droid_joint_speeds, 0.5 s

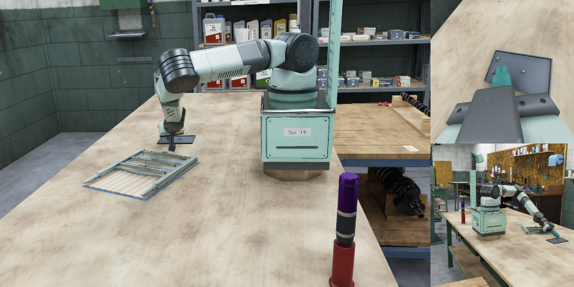R joints -32 90 -51 107 24 -11 72, 483 -273 791, 34 -76 -56, -91 -41 0, 0. Camera 81 1213 1284, 13 -93 -33, -99 -12 -5

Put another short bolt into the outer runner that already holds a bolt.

[0.01, 0.04, 0.00, -0.03, 0.02, 0.00, 0.00, 0.95]
